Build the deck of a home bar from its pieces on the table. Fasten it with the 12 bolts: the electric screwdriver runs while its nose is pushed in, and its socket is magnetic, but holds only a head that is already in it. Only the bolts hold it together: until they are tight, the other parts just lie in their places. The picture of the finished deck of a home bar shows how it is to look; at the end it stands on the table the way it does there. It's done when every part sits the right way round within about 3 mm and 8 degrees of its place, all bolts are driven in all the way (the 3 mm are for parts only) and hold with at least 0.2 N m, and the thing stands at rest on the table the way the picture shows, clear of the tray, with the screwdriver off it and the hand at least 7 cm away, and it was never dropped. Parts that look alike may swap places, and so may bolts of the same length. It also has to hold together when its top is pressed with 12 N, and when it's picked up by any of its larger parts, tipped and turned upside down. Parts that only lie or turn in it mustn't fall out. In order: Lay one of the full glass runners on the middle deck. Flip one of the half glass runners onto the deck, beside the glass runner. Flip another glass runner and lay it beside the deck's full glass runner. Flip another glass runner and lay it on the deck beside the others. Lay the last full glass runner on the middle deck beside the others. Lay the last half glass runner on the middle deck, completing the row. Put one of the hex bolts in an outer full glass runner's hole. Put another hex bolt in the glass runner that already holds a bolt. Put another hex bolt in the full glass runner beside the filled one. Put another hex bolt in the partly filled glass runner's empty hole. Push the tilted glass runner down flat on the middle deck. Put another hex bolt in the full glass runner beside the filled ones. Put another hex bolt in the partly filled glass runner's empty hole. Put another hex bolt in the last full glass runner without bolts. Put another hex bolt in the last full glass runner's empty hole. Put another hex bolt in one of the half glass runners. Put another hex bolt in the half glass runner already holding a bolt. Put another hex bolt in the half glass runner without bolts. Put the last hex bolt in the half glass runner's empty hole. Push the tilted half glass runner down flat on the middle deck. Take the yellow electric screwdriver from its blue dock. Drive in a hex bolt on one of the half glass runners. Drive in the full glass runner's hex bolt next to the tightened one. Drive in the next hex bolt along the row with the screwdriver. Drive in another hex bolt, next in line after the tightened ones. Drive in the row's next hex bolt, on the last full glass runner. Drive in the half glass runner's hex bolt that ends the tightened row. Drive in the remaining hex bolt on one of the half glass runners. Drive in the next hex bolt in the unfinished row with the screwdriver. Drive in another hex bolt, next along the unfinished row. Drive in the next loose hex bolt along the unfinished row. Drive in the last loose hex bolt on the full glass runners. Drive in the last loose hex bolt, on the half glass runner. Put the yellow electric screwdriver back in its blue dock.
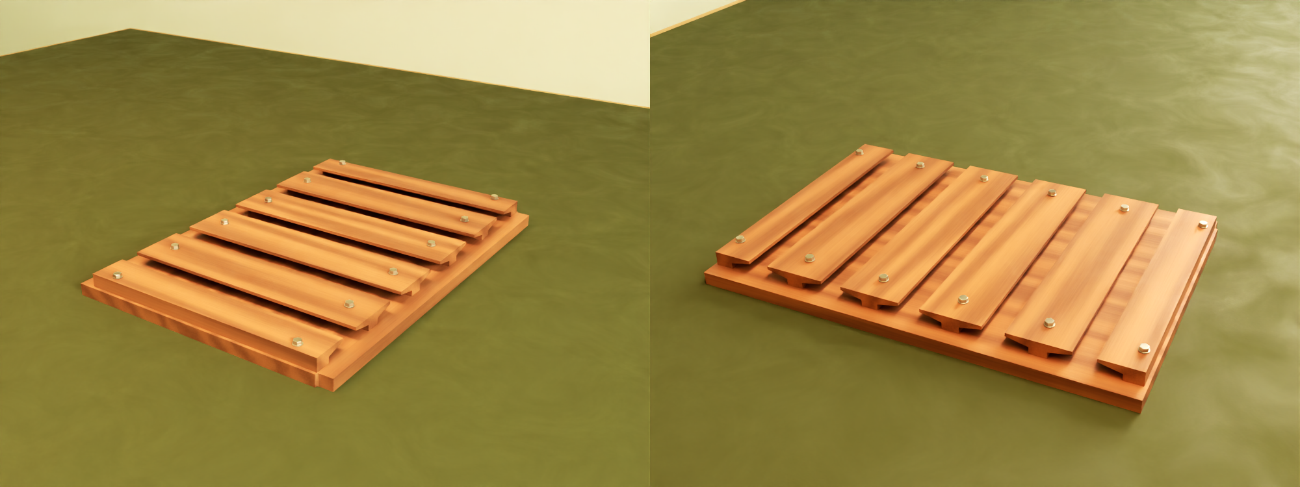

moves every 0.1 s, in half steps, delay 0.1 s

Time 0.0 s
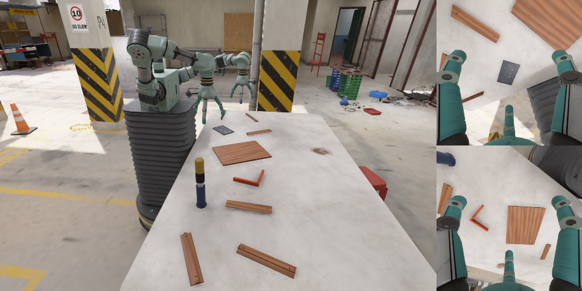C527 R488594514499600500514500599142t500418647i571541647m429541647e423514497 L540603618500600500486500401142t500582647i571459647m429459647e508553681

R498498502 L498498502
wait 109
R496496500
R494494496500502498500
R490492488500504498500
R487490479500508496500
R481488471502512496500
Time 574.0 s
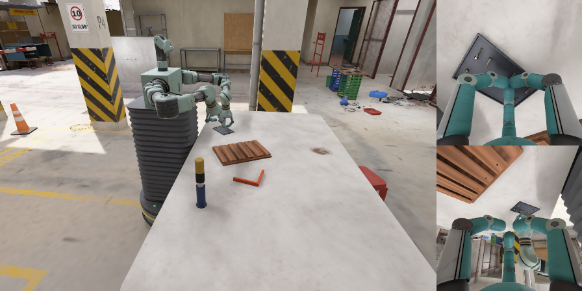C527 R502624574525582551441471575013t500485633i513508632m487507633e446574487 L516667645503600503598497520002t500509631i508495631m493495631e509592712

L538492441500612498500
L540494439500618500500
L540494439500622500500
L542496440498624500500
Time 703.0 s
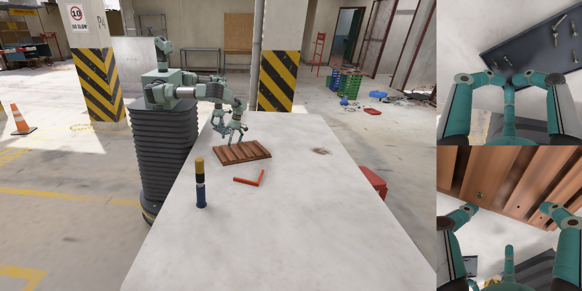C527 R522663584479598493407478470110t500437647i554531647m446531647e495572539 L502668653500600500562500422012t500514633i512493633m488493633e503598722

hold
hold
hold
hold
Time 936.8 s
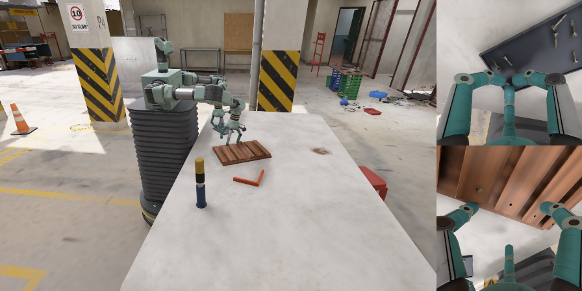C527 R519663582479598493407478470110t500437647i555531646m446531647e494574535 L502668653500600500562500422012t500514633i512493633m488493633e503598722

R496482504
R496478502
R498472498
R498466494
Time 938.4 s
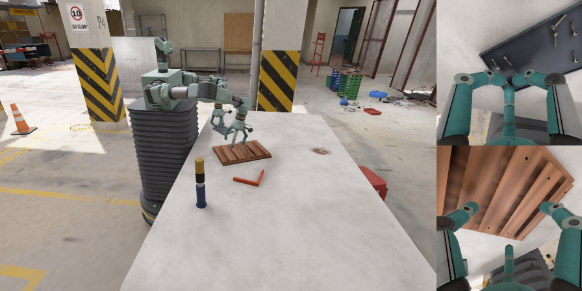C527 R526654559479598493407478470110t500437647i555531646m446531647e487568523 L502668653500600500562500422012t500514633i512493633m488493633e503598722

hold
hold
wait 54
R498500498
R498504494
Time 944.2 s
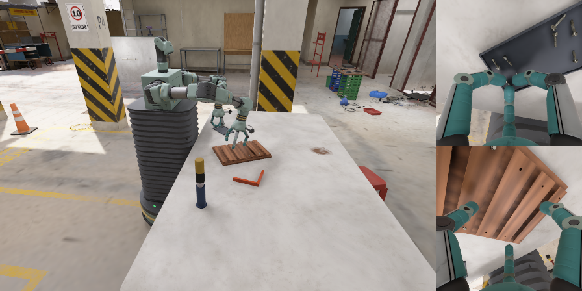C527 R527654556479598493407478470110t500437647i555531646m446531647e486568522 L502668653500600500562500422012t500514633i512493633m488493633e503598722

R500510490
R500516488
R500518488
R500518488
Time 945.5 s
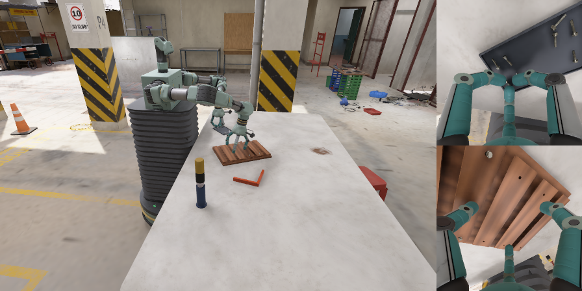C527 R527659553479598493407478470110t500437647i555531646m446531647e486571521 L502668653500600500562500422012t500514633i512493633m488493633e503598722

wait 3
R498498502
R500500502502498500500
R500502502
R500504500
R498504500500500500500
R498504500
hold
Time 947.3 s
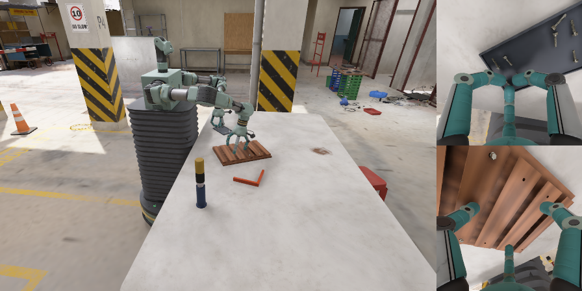C527 R528661554480598494407479469108t500439647i555531646m446531647e487572522 L501668653500600500562500422012t500514633i512493633m488493633e503598722

R500504500t500497499
Rt500496499
hold
Rt500495500
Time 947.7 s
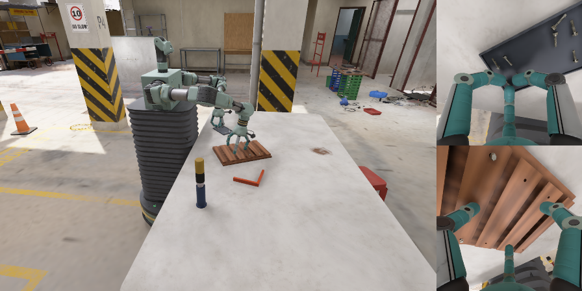C527 R529661554480598494407479469108t500439646i555531646m446531647e487573522 L502668653500600500562500422012t500514633i512493633m488493633e503598722

hold
hold
Rt500495500
Rt500495500
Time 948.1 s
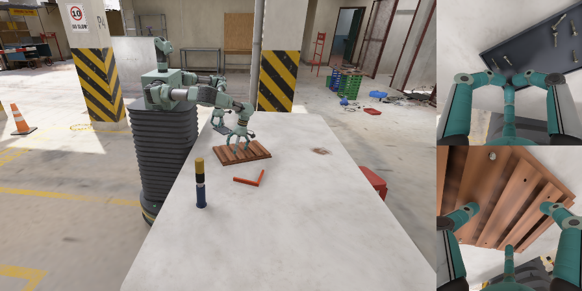C527 R529661554480598494407479469109t500438646i555531646m446531647e487573522 L501668653500600500562500422012t500514633i512493633m488493633e503598722

Rt500498500
Rt500499500
hold
Rt500501501
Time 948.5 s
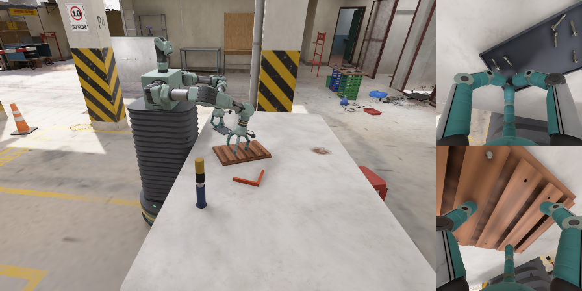C527 R529661554480598494407479469111t500435646i555531646m446531647e487573522 L502668653500600500562500422012t500514633i512493633m488493633e503598722

hold
hold
Rt500501500
Rt500502500
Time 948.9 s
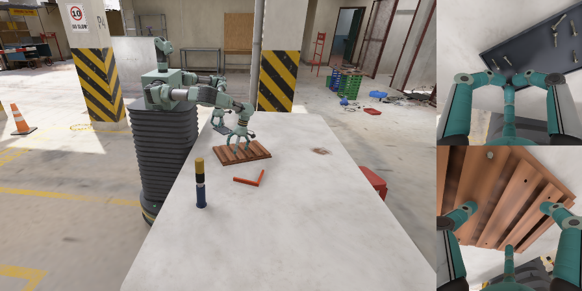C527 R529661554480598494407479469111t500435647i555531646m446531647e487573522 L502668653500600500562500422012t500514633i512493633m488493633e503598722

hold
hold
hold
hold
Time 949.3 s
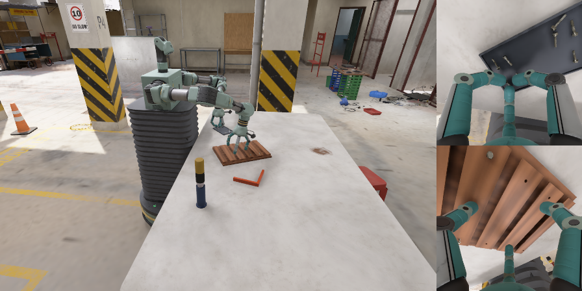C527 R529661554480598494407479469110t500437647i555531646m446531647e487573522 L502668653500600500562500422012t500514633i512493633m488493633e503598722

hold
hold
hold
hold
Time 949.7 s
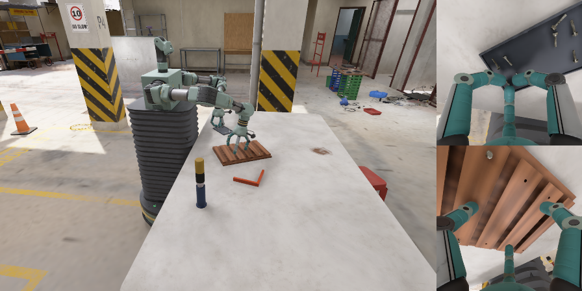C527 R529661554480598494407479469110t500437647i555531646m446531647e487573522 L502668653500600500562500422012t500514633i512493633m488493633e503598722

hold
hold
hold
hold
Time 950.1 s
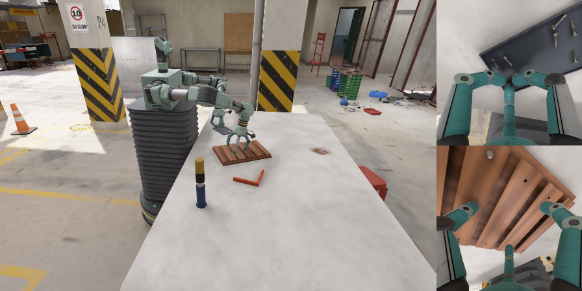C527 R529661554480598494407479469110t500437647i555531646m446531647e487573522 L502668653500600500562500422012t500514633i512493633m488493633e503598722

hold
hold
hold
hold
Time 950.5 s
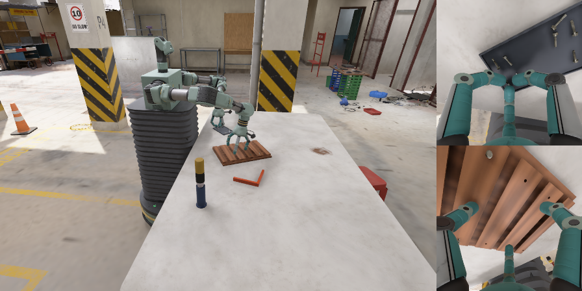C527 R529661554480598494407479469110t500437647i555531646m446531647e487573522 L502668653500600500562500422012t500514633i512493633m488493633e503598722

hold
hold
hold
hold
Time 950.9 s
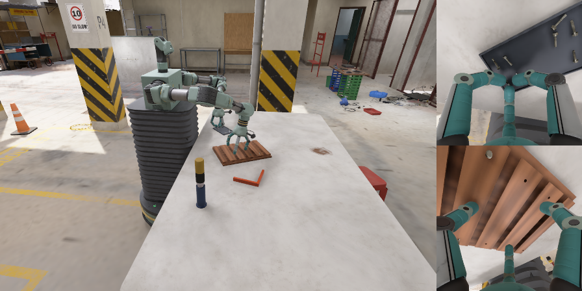C527 R529661554480598494407479469110t500437647i555531646m446531647e487573522 L502668653500600500562500422012t500514633i512493633m488493633e503598722

hold
hold
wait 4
Rt500501500
hold
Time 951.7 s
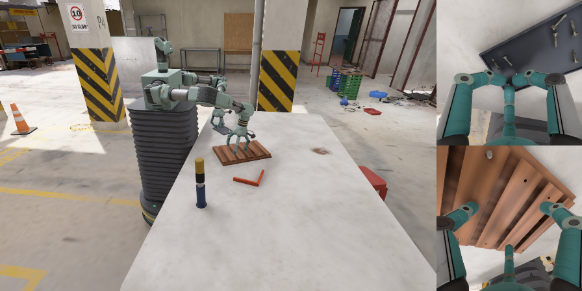C527 R529661554480598494407479469110t500437647i555531646m446531647e487573522 L502668653500600500562500422012t500514633i512493633m488493633e503598722

hold
R498502500
R498502502
hold
R496502504
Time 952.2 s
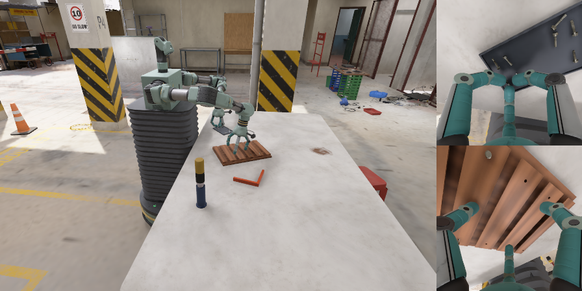C527 R529661554480598494407479469109t500438646i555531646m446531647e487573522 L502668653500600500562500422012t500514633i512493633m488493633e503598722

Rt500499500
R496502504
hold
R496502504t500499501
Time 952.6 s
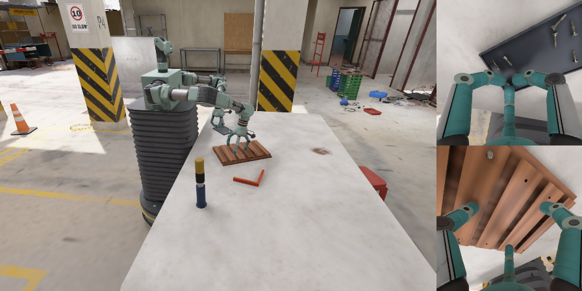C527 R529661554480598494407479470109t500438646i555531646m446531647e487573523 L502668653500600500562500422012t500514633i512493633m488493633e503598722

hold
Rt500498501
hold
hold
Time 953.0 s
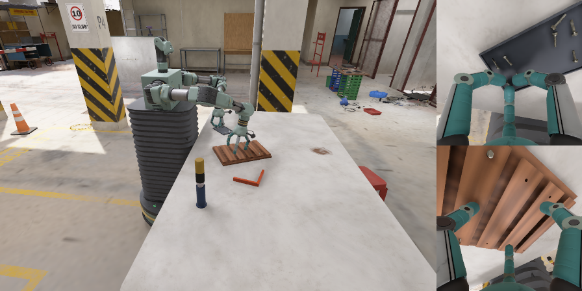C527 R529661554480598494407479470109t500438647i555531646m446531647e487573523 L501668653500600500562500422012t500514633i512493633m488493633e503598722

hold
hold
Rt500497499
hold
hold
Rt500497500
hold
Rt500497500
hold
hold
hold
Rt500496500
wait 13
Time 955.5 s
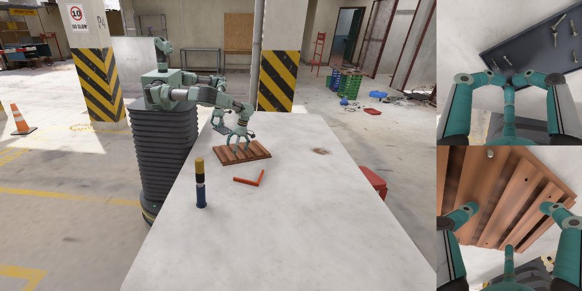C527 R529661554480598494407479470109t500437647i555531646m446531647e487573523 L502668653500600500562500422012t500514633i512493633m488493633e503598722

hold
hold
Rt500499500
hold
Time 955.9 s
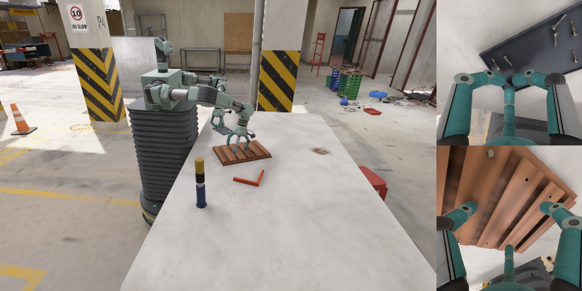C527 R529661555480598494407479470111t500436646i555531646m446531647e487573523 L502668653500600500562500422012t500514633i512493633m488493633e503598722

hold
hold
Rt500500501
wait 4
Rt500501500
hold
hold
hold
Rt500501500
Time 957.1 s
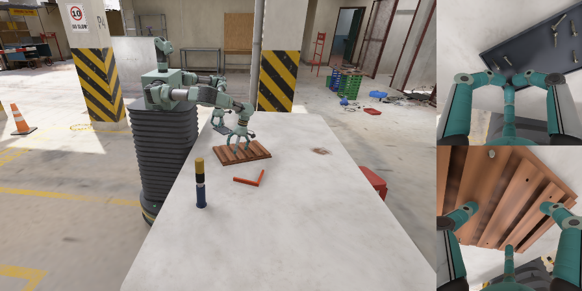C527 R529661555480598494407479470110t500436647i555531646m446531647e487573523 L502668653500600500562500422012t500514633i512493633m488493633e503598722

hold
hold
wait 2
Rt500501500
hold
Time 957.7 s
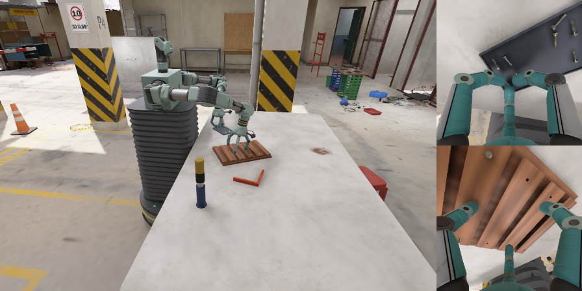C527 R529661555480598494407479470110t500437647i555531646m446531647e487573523 L502668653500600500562500422012t500514633i512493633m488493633e503598722

hold
hold
hold
hold
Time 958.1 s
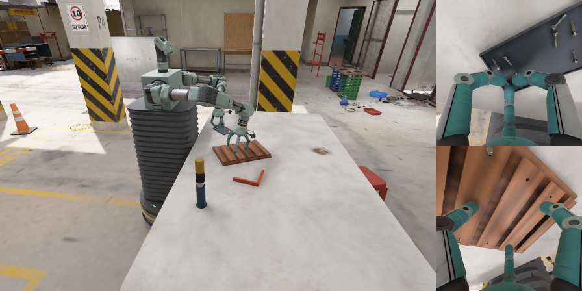C527 R529661555480598494407479469110t500437646i555531646m446531647e487573523 L502668653500600500562500422012t500514633i512493633m488493633e503598722

hold
hold
hold
hold
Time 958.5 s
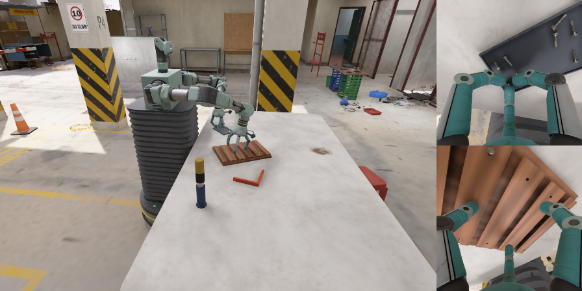C527 R529661555480598494407479469109t500437646i555531646m446531647e487573523 L502668653500600500562500422012t500514633i512493633m488493633e503598722

hold
Rt500500501
hold
hold
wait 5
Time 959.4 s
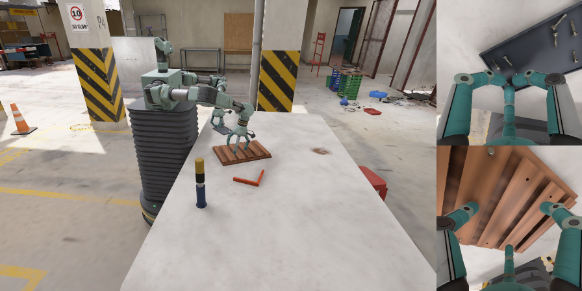C527 R529661555480598494407479469109t500437647i555531646m446531647e487573523 L502668653500600500562500422012t500514633i512493633m488493633e503598722

hold
hold
hold
hold
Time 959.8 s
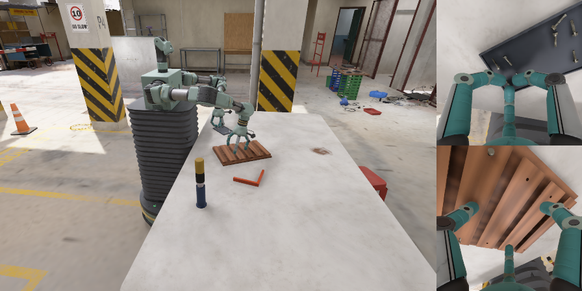C527 R529661555480598494407479469109t500437647i555531646m446531647e487573523 L502668653500600500562500422012t500514633i512493633m488493633e503598722

hold
Rt500500499
hold
hold
